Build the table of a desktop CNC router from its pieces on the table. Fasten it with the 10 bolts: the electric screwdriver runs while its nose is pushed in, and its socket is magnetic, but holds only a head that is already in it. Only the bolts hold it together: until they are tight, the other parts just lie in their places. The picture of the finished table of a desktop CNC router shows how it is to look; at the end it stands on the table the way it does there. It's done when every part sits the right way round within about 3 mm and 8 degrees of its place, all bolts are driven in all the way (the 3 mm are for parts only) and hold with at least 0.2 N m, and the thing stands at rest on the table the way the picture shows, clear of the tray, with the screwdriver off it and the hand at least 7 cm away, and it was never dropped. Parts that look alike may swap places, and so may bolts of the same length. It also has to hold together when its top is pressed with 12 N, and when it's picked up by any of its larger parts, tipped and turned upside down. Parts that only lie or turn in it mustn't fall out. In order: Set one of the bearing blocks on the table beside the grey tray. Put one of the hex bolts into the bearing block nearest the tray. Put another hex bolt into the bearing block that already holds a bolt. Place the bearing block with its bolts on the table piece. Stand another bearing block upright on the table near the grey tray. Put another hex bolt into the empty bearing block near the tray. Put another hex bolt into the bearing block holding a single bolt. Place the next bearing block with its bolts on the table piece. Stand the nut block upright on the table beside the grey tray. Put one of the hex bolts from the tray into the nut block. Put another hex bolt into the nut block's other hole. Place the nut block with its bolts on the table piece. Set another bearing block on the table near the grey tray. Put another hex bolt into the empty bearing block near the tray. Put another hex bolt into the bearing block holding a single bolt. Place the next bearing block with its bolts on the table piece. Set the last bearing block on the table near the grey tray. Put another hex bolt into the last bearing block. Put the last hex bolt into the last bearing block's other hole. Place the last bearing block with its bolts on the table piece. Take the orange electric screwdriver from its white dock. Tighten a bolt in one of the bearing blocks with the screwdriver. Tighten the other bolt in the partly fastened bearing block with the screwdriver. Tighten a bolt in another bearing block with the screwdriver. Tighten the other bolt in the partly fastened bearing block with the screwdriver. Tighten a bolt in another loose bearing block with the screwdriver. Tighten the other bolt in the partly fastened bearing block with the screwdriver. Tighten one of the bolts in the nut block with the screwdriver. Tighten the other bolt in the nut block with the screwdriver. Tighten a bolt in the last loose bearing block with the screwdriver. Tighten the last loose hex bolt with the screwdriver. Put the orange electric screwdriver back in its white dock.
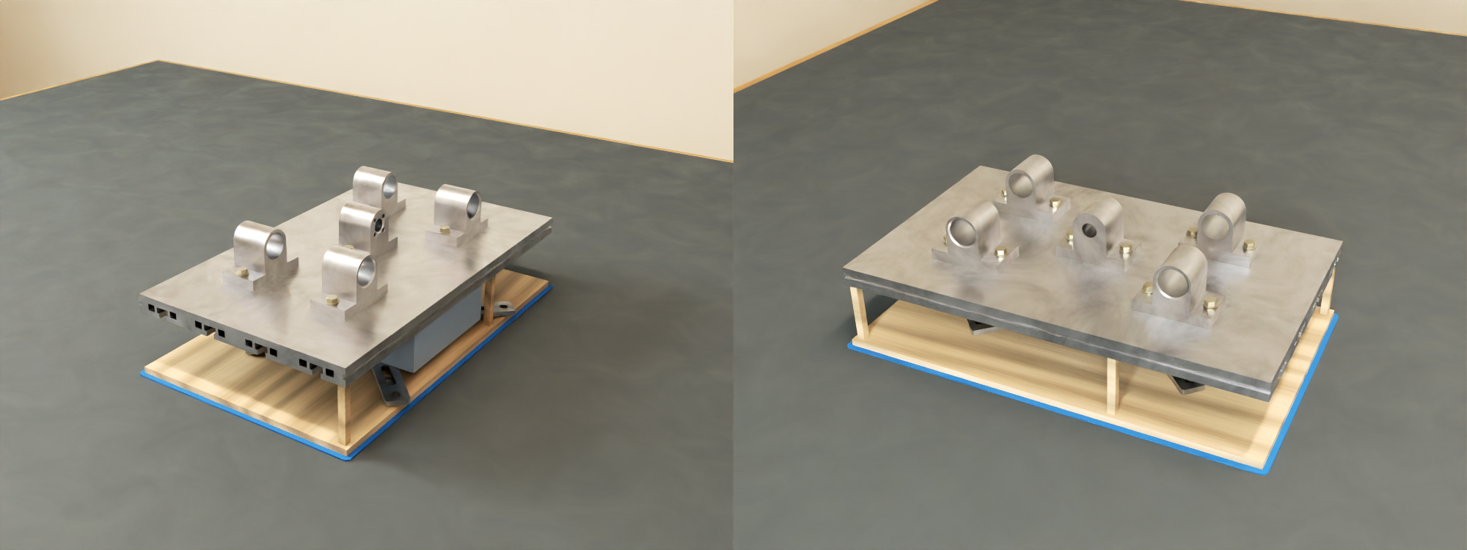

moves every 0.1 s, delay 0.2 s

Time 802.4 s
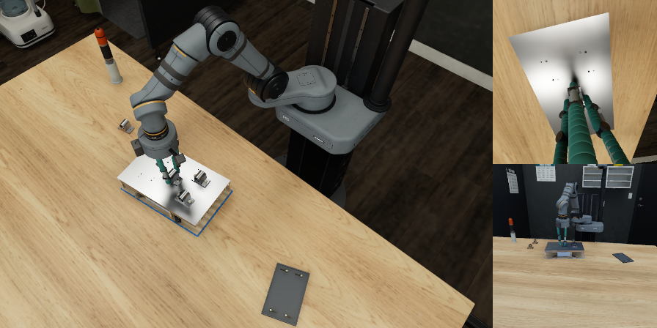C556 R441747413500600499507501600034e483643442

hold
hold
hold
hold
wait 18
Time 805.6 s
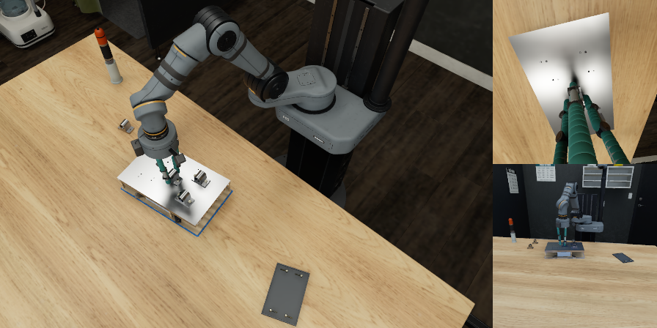C556 R441747413500600499507501600034e483643442

hold
hold
hold
hold
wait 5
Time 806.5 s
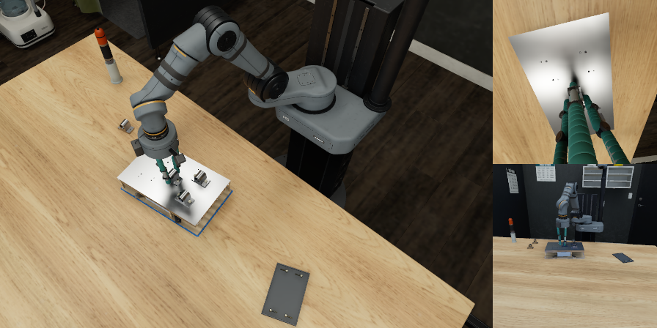C556 R441747413500600499507501600034e483643442

hold
hold
hold
hold
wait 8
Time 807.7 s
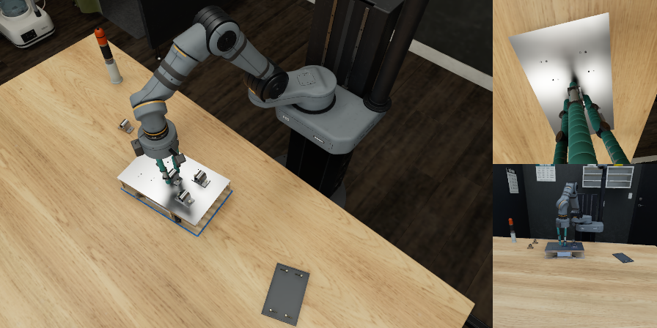C556 R441747413500600499507501600034e483643442

hold
hold
hold
hold
hold
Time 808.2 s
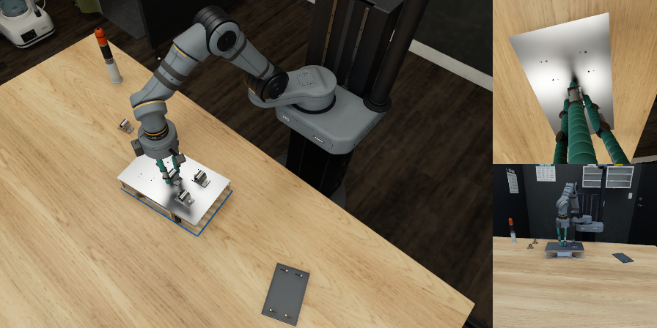C556 R441747413500600499507501600034e483643442

hold
hold
R500500500500500500514
R500500500500500500505
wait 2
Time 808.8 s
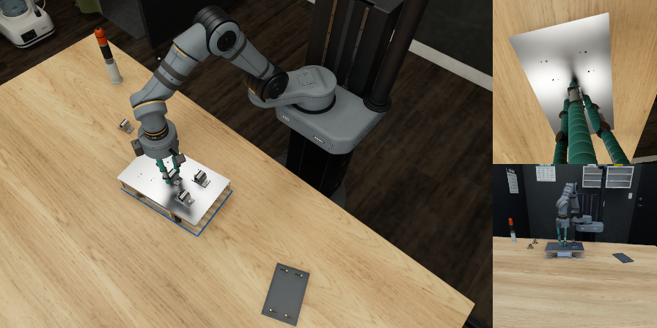C556 R441747413500600499507501600040e483643442

R500500500500500500507
hold
hold
hold
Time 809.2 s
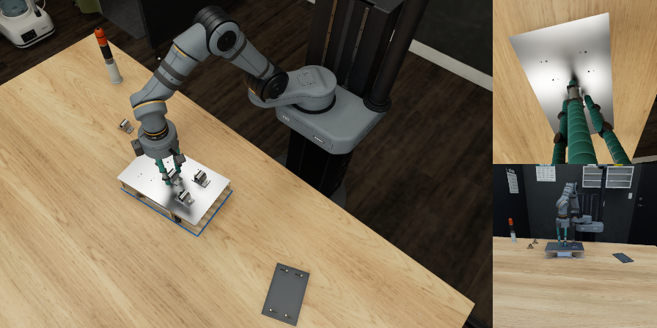C556 R441747413500600499507501600046e483643442

hold
R500498500
R500496500
R500492500
R500486500
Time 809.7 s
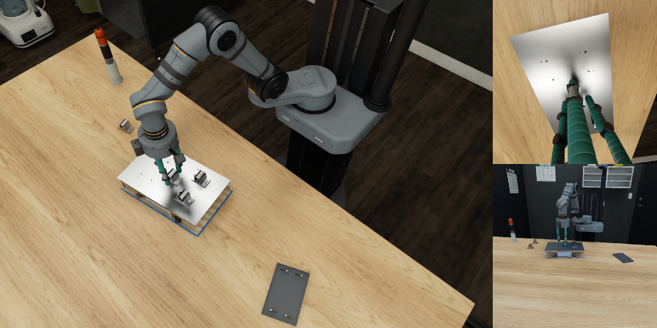C556 R441746413500600499507501600046e483643443

R496476505
R491467512
R481472523500499500500
R473484532500499500505
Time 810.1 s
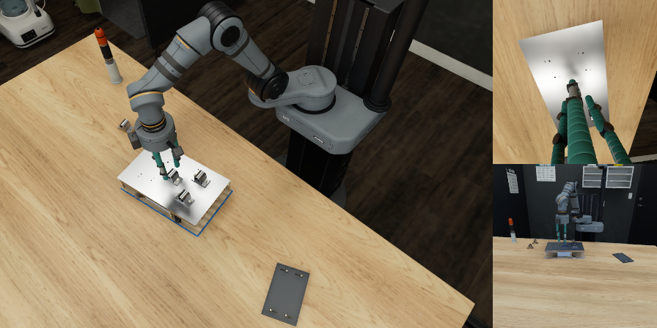C556 R439736415500600499507501600046e485640446

R468494537500499499500
R467497539
R468498539501499500497
R469499538501498501500
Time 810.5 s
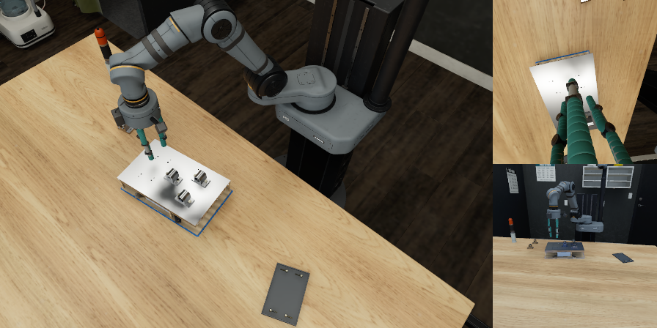C556 R428731428501600499505501600051e481641452

R468500538
R468501539500499500500
R468502539500499500500
R469503537500498501500
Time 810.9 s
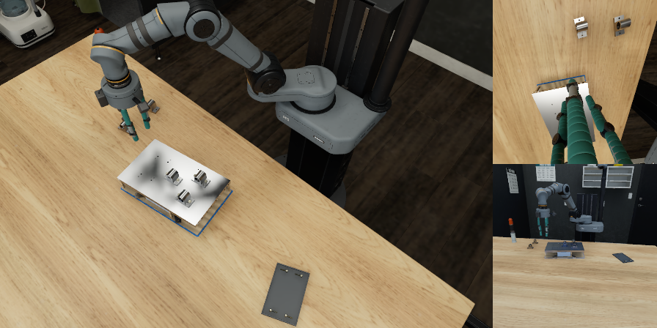C556 R413731448501600499503501600048e469648462

R469505536
R469508536501499501500
R471516534
R473525530500499501500
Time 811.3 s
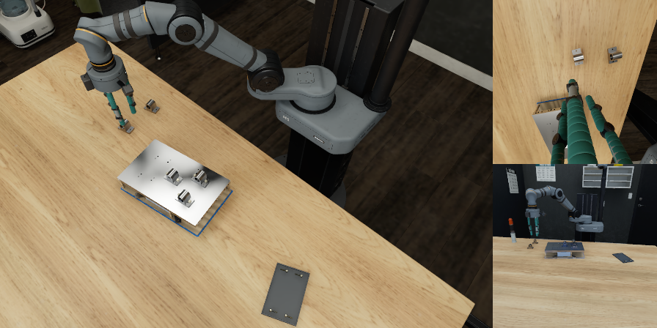C556 R401733462501600499501501600048e461655468

R480533523500499501500
R487539515501499501500
R492534507
R496524502
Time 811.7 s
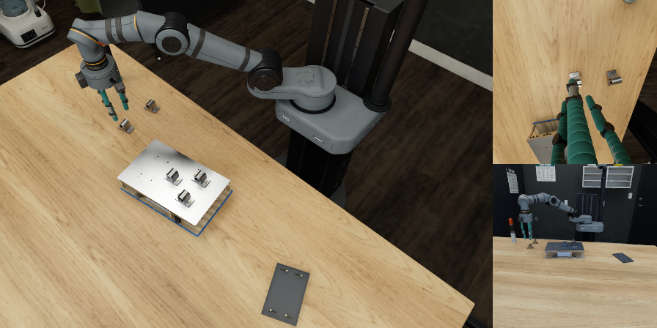C556 R392747475501600500499500600048e450671475

R498514501
R500507500
hold
hold
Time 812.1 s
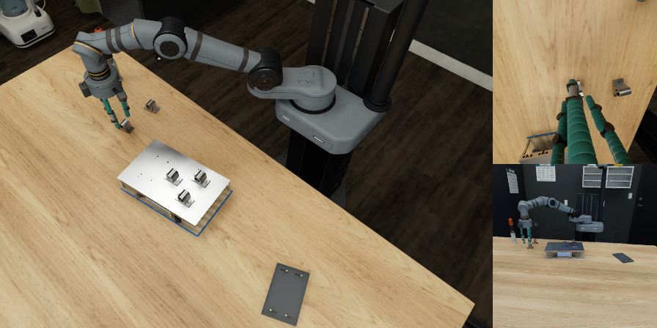C556 R391755476500600500499500600048e449673476

hold
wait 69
R500501500
R500506502
R500511503
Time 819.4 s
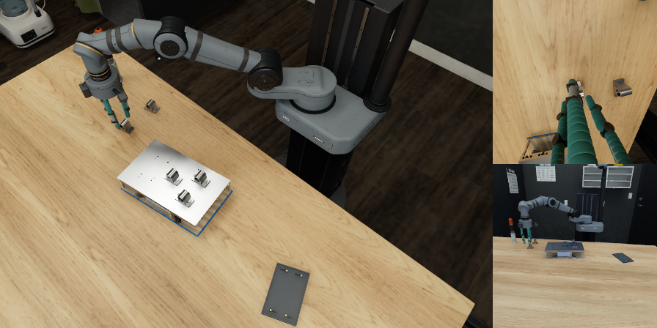C556 R391755476500600500499500600048e449673475

R500514503
R500515501
R500513500
R500510500
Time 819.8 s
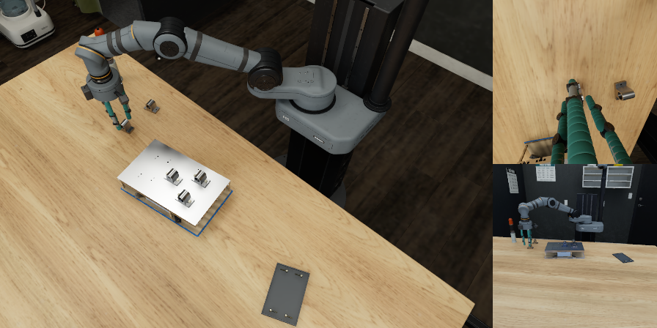C556 R391760477500600500499500600048e448674476

R500506500
hold
hold
R500500500500500500476
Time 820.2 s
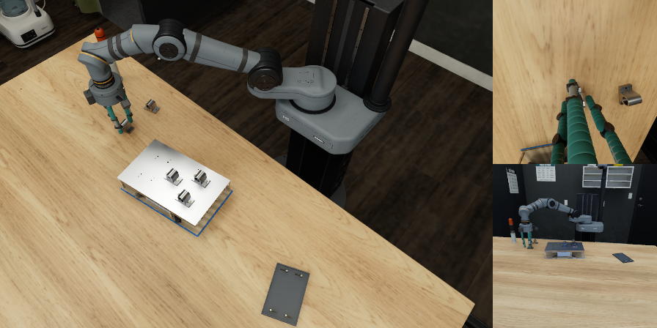C556 R391763477500600500499500600048e448675476

hold
hold
hold
hold
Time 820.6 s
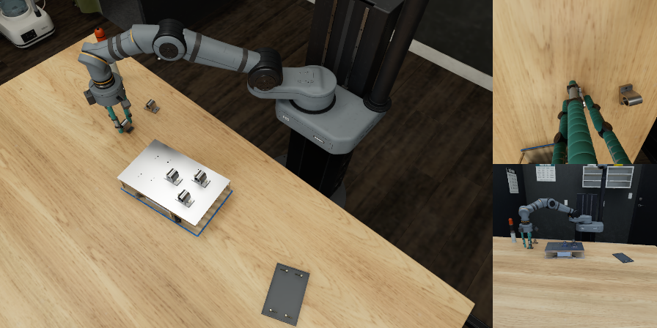C556 R391763477500600500499500600036e448675476

hold
hold
hold
hold
